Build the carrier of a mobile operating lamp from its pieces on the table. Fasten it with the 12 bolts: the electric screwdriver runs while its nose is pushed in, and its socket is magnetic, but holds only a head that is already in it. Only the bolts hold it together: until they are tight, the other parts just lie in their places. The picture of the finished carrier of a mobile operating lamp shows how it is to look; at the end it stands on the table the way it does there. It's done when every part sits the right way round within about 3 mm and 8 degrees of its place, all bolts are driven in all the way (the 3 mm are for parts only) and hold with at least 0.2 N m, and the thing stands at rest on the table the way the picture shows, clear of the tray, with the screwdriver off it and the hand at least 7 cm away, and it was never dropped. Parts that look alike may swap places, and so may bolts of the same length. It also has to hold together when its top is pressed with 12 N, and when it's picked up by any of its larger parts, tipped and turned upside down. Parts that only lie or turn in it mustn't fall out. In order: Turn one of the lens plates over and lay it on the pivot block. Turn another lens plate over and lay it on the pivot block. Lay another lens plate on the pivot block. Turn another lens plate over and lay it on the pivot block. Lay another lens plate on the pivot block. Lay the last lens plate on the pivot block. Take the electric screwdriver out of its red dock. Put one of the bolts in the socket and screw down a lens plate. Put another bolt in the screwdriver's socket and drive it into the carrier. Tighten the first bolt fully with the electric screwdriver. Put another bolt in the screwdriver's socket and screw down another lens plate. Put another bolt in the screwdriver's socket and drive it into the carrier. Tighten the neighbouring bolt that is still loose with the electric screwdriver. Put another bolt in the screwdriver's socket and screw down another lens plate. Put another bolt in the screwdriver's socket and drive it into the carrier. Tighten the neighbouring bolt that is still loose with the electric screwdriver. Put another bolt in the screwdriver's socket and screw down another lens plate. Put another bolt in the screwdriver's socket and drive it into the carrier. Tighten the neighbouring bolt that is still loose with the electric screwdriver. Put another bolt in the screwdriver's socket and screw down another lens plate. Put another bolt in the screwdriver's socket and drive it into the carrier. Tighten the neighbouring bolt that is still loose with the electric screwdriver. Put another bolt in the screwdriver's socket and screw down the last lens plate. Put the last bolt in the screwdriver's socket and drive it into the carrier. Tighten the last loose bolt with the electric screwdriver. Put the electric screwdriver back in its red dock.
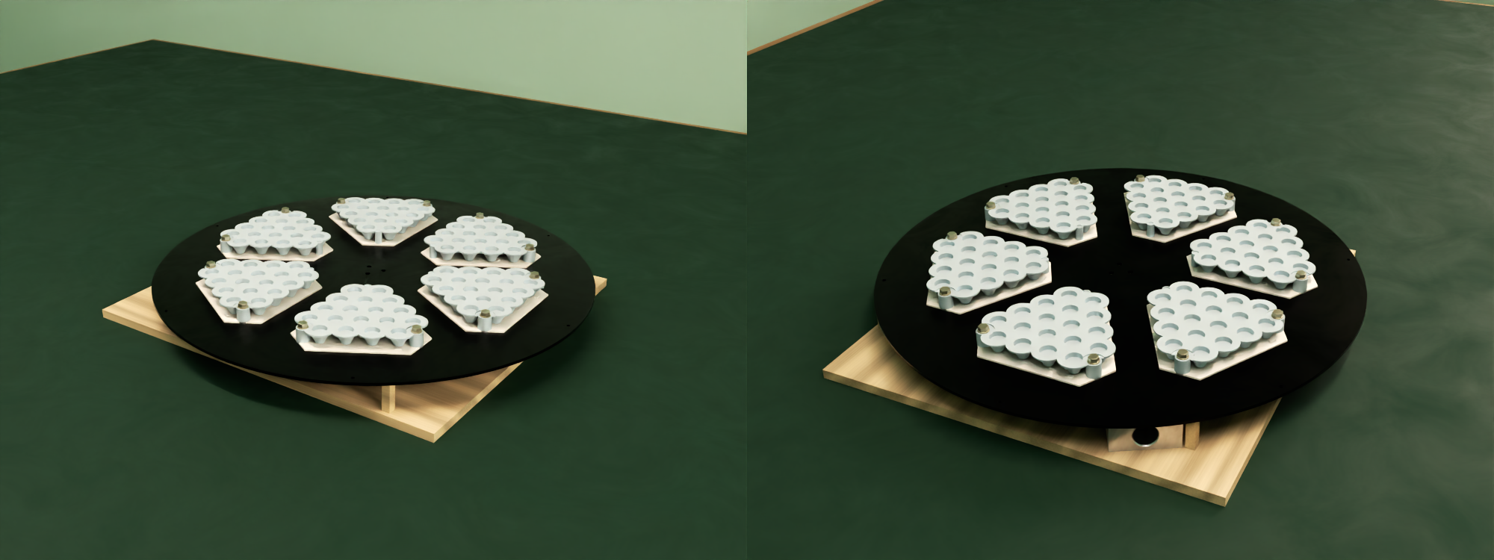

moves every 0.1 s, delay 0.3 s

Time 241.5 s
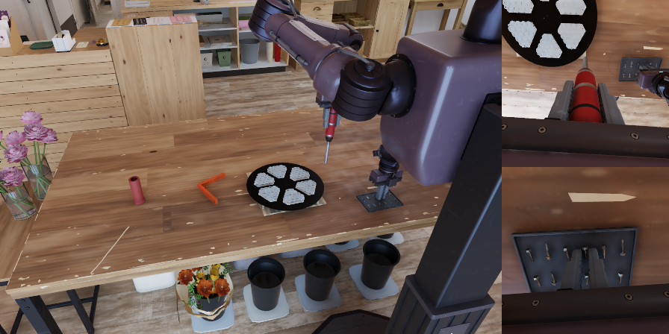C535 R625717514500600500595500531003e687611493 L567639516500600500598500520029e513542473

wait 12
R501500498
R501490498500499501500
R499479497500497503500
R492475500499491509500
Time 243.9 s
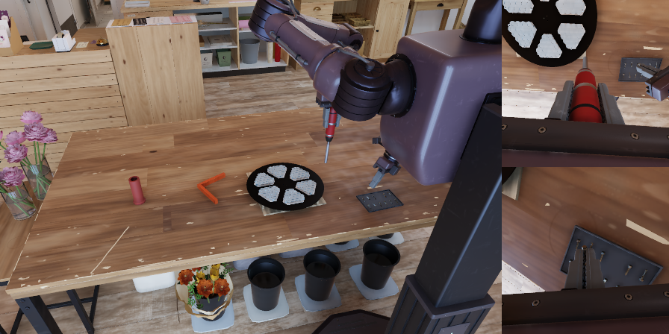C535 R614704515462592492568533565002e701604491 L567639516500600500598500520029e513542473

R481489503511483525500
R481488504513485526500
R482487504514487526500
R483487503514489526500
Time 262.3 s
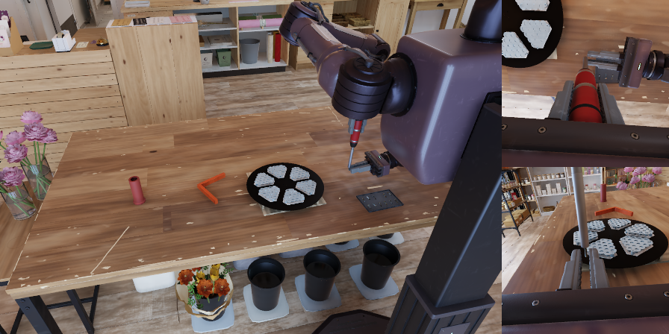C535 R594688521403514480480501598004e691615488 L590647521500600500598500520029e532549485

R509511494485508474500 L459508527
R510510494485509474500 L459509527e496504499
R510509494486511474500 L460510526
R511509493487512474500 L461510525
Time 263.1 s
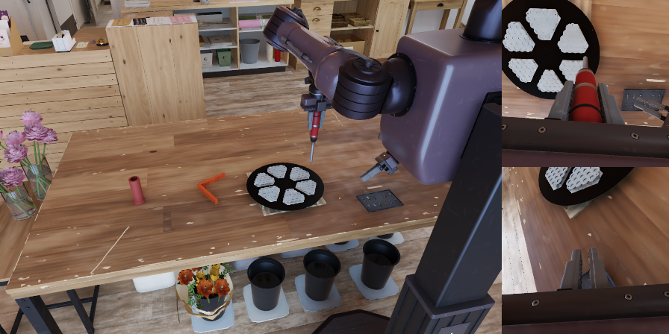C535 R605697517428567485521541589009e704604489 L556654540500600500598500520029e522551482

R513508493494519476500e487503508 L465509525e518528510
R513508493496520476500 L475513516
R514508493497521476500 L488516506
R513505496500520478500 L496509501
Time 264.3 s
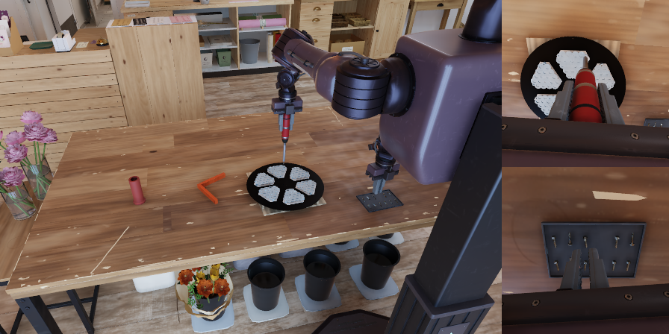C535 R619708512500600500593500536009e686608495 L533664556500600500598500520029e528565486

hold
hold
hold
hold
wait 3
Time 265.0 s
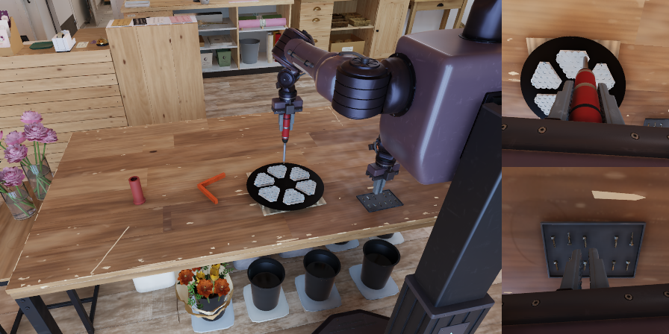C535 R619708512500600500593500536009e686609495 L533664556500600500598500520029e528565486

hold
hold
hold
hold
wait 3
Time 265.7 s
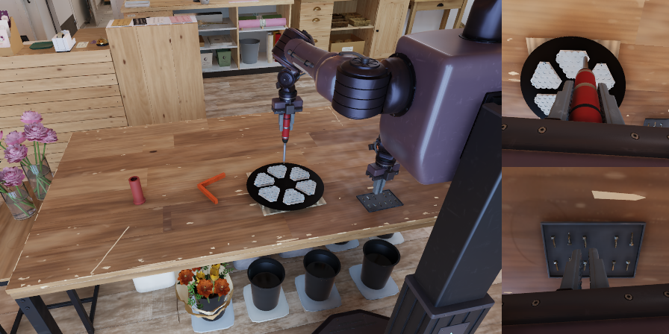C535 R619708512500600500593500536009e686609495 L533664556500600500598500520029e528565486

hold
hold
hold
hold
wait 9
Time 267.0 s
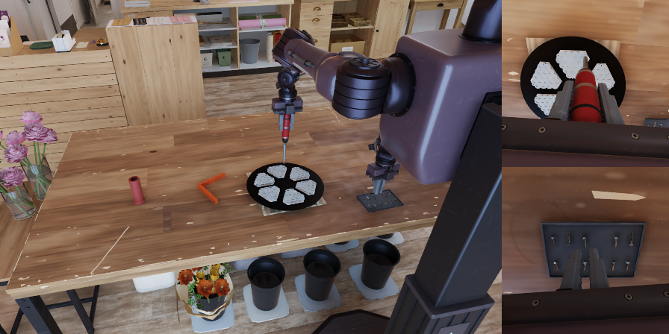C535 R619708512500600500593500536009e686609495 L533664556500600500598500520029e528565486

hold
hold
hold
hold
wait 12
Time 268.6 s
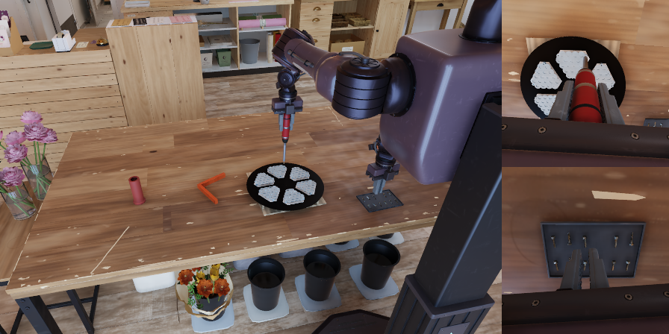C535 R619708512500600500593500536009e686609495 L533664556500600500598500520029e528565486

hold
hold
hold
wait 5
R500504499 L500499497
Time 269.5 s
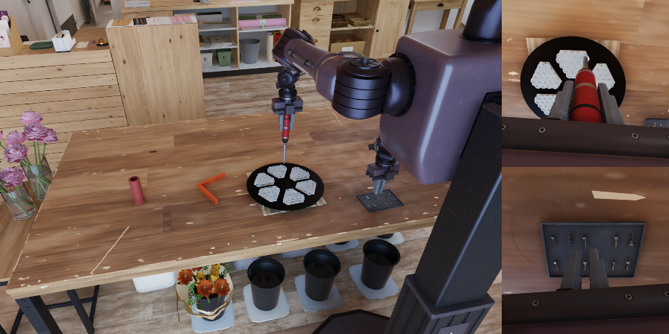C535 R619708512500600500593500536009e686609495 L533664556500600500598500520029e528565486

R501512499500499500500 L501501497
R501515499 L501503497
R500512499500499500500 L500503497
R500508499 L500502497
R501505499 L500501497
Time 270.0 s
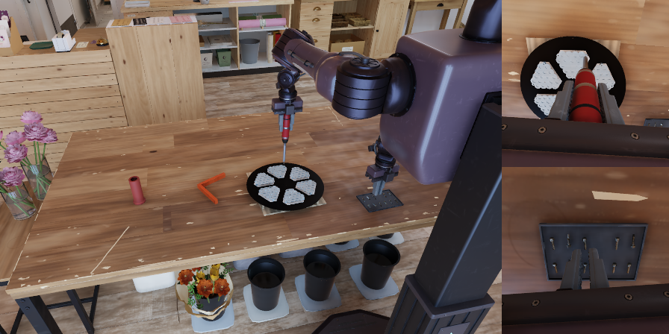C535 R619710512500600500593500536009e686609495 L533664556500600500598500520029e528565486

R501503499 L501501497
R501503499 L501501497
R501503499 L501501496
R500502498
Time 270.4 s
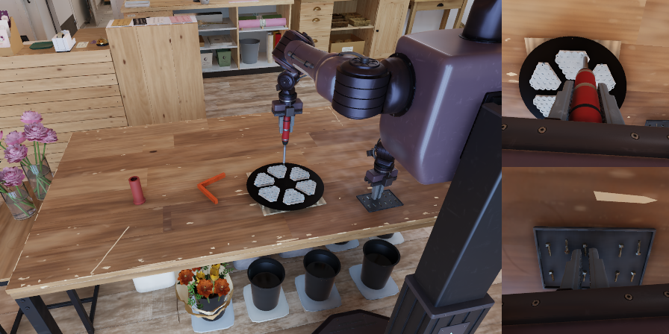C535 R619715512500600500593500538009e684611494 L533666556500600500598500520029e529566486

hold
R500500499
hold
R500500499500500500492
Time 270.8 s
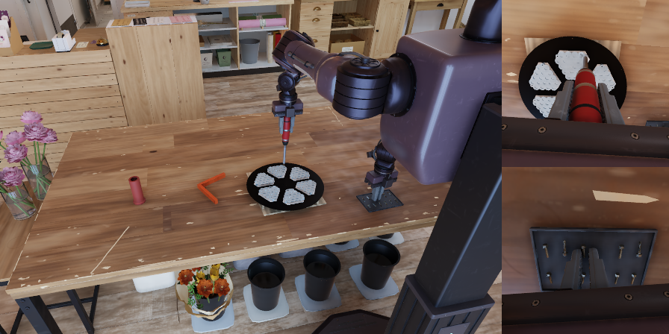C535 R620717512500600500593500538008e684611494 L533667556500600501598500520029e528566486

hold
hold
hold
hold
hold
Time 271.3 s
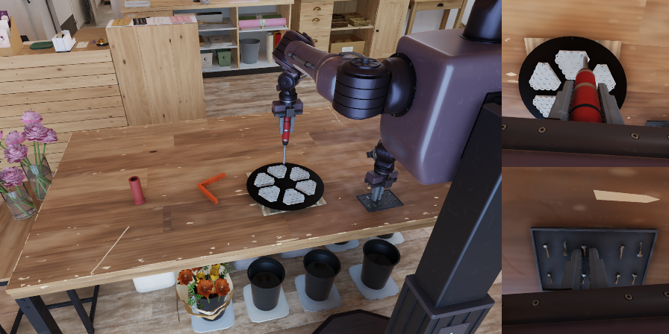C535 R620717512500600500593500538006e684611494 L533667556500600501598500520029e529566486

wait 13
L500500497
L500498498
L501497497
hold
hold
hold
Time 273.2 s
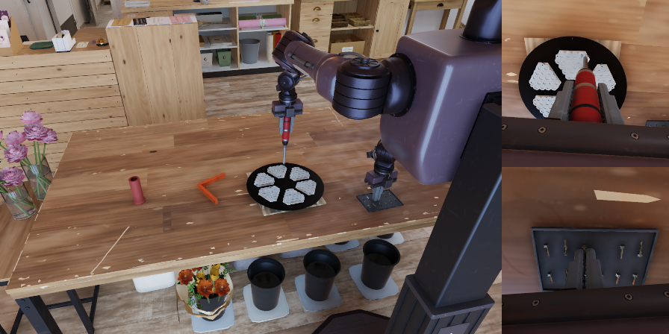C535 R620717512500600500593500538002e684611494 L533667556500600501598500520029e529566486

hold
L500499498
L500500498
L501501498
hold
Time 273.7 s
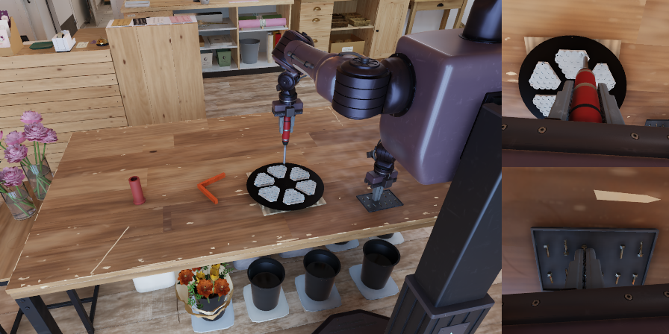C535 R620717512500600500593500538002e684611494 L533666556500600500598500520029e528566486

L500499497
hold
hold
hold
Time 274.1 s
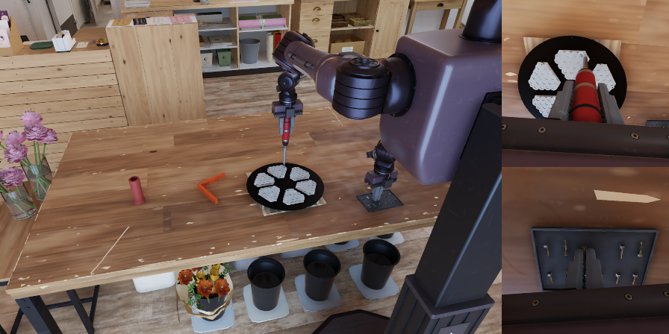C535 R620717512500600500593500538002e684611494 L533667556500600500598500520029e529567486

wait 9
L501499498
L501500499
L501501499
L501502499
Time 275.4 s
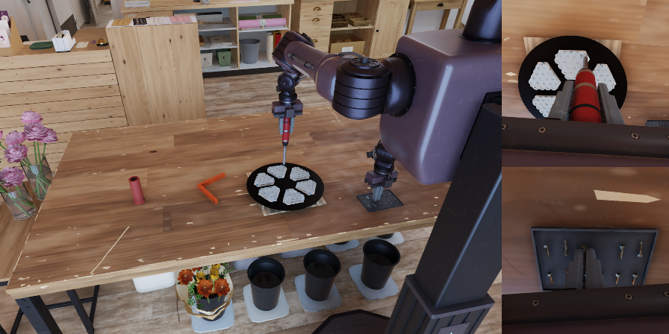C535 R620717512500600500593500538002e684611494 L533667556500600500598500520029e529567486

L501502498
L501501498
L501500498
L501501497
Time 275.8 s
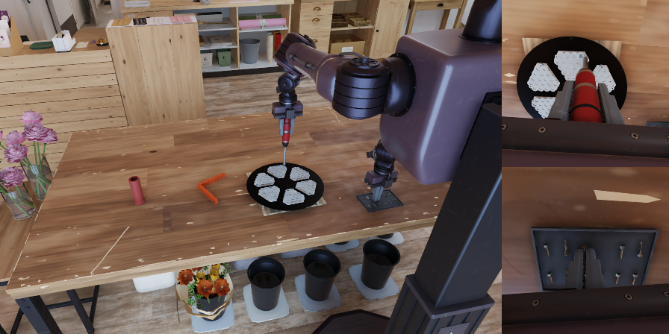C535 R620717512500600500593500538002e684611494 L534669556500600500598500520029e530568486

hold
hold
hold
hold
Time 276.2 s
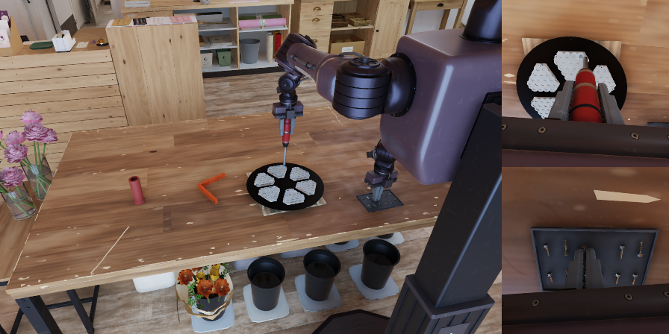C535 R620717512500600500593500538002e684611494 L534669556500600500598500520029e530568486

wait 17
L501501497
hold
L502500496
L502500495
L502500496
hold
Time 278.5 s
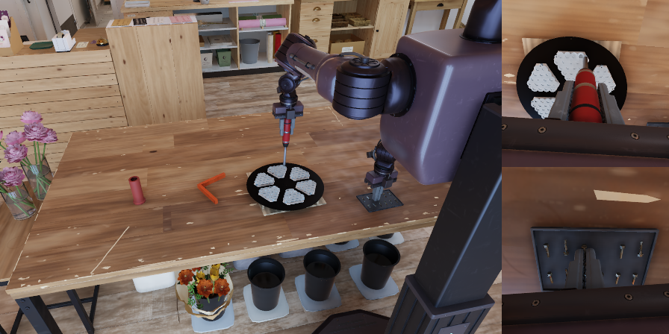C535 R620717512500600500593500538002e684611494 L534669556499600500598500520029e530568486

hold
hold
L500500497
L499500498
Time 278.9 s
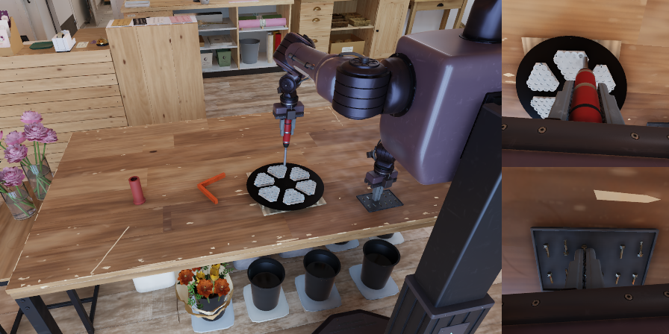C535 R620717512500600500593500538002e684611494 L534669556499600501598501521029e529568486

hold
hold
hold
hold
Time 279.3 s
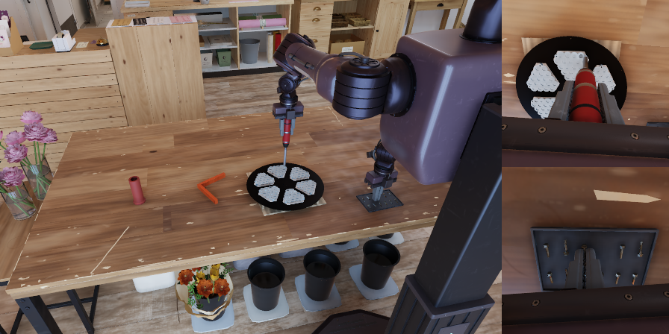C535 R620717512500600500593500538002e684611494 L534669556500600501598500520029e529568486

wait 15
R500498500
R500489500500499501500
R499479501500498503500 L501502497
R493476502499491509500 L501503497
R487478503498484516500 L501503498
R484483503499481521500 L500503498
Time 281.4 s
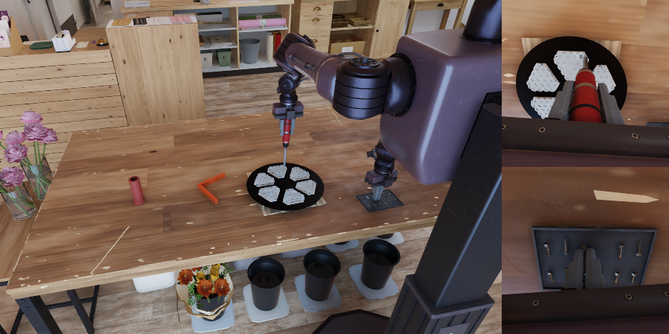C535 R620715512500600500592500538002e685610494 L534669556500600501598500520029e529568486

R483488503500479523500
R483490503502479524500 L500503497
R483490504504480525500
R483489504506481525500 L500503497
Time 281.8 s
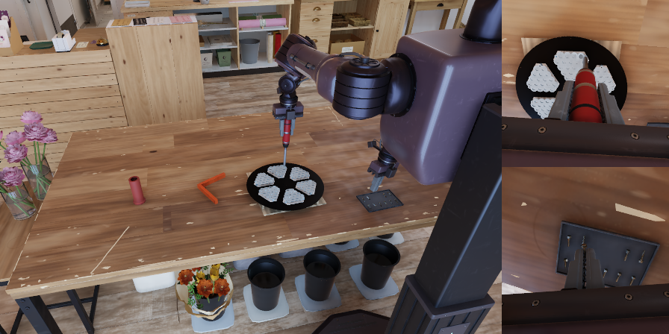C535 R615706513479598496580520556002e694606494 L534670556500600500598500520029e531569486

R483489504507482525500 L501503498
R483488504509483525500
R484487504510484526500 L501503497
R485487504512486526500 L500503497
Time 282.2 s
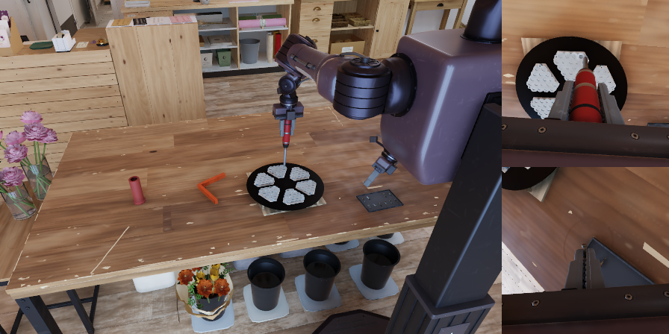C535 R608702515451586490552539576002e701604491 L534670556499600500598501520029e530569486

R485487505513488526500
R485488504514489526500
R486488504514490526500
R487487504514493524500
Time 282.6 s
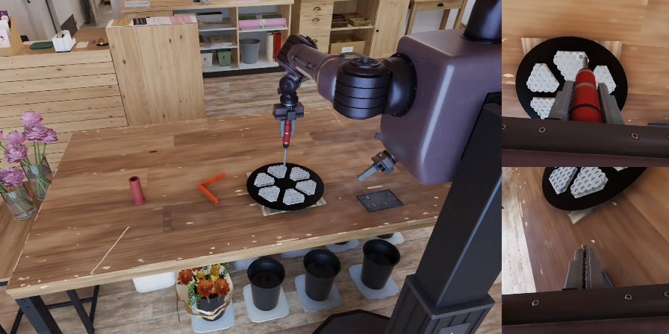C535 R601696517424563484514539591002e701606489 L534670556499600500598501520029e531569486

R489488503514495522500
R491491502511497518500 L500502497
R494494501507498512500
R497496500503499506500
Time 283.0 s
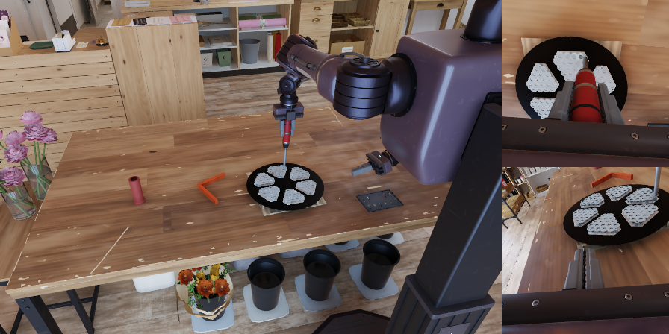C535 R595691519408533481486519597002e695611489 L534670556499600500598501520029e531569486

hold
hold
hold
hold
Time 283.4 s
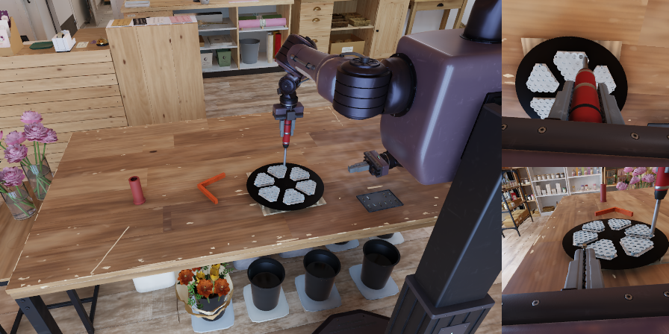C535 R591687520403513480479500598002e690615488 L534670556499600500598501520029e531569486

hold
hold
hold
L500500497500498499500
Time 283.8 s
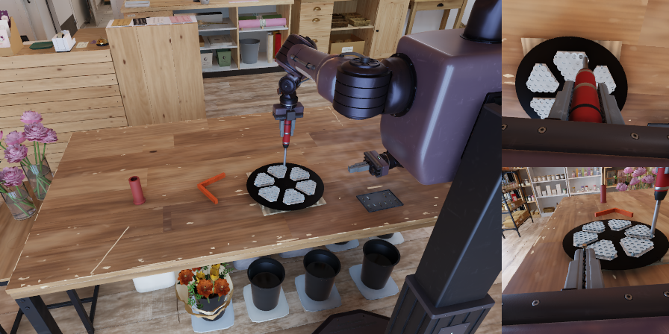C535 R591687520403513480480500598002e690615488 L534670556499600500598501520029e531569486

R500499499501500500500 L501498497500495499500
L500497497
hold
L500496497
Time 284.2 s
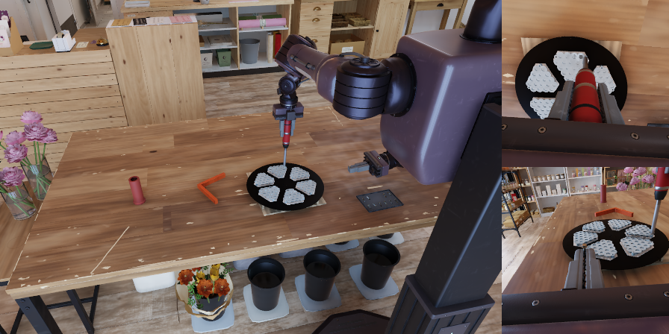C535 R591687520403513480480500598002e690615488 L534670556499600500598501522029e530569486

L500495497500499500500
L500493497
L500493498
L500496498
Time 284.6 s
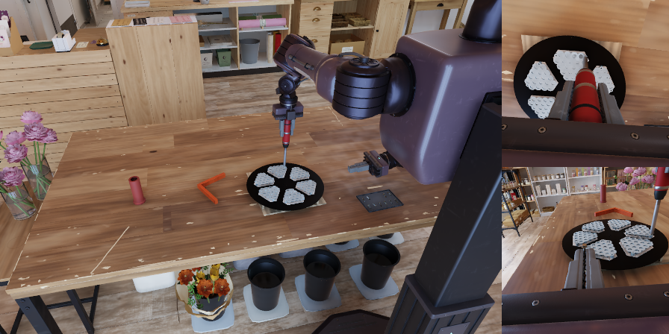C535 R591688520403513480480500598002e690615488 L534670556500600500597500525029e529569486

hold
hold
hold
L500498497
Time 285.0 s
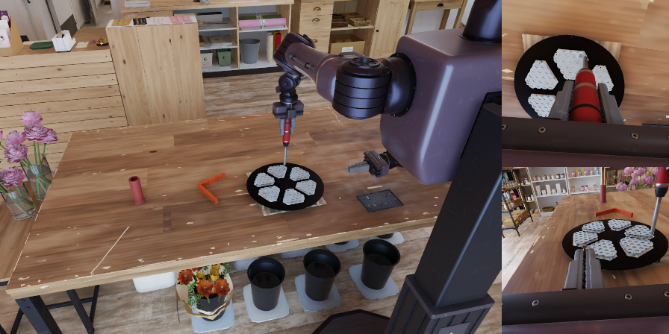C535 R591687520403513480480499598002e690615488 L534668556500600500597500526029e529568486

hold
hold
hold
R500499499
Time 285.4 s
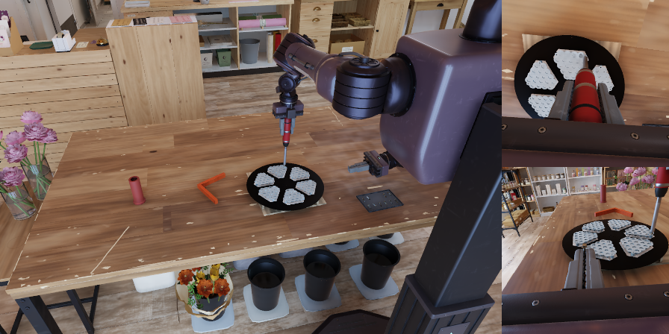C535 R591687520403513480480500598002e690615488 L534668556500600500597500525029e529568486

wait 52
L502493497
L504482495
L511476489
L524476480500501500500
L534479475
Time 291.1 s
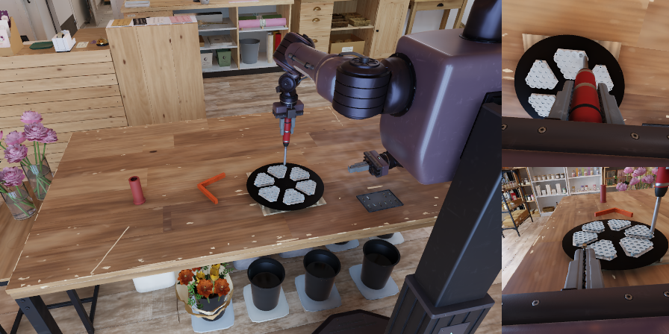C535 R591687520403513480480500598002e690615488 L534668556500600500597500525029e529567486

L540480474499501499500
L542482474499501499500
L542482475500501500500
L541482475500501500500
